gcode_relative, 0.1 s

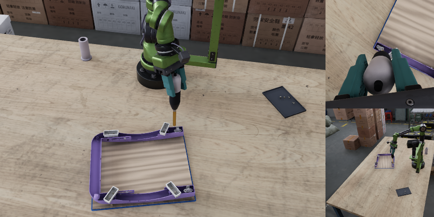R 318 124 233, 19 25 -95, 80 -61 0, 37. Camera 1114 230 961, -69 -13 -71, -18 98 0

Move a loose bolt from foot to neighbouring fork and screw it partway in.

G91 G1 X0.4 Y1.1 Z-1.7 A0.0 B0.0 C0.0 S0.2
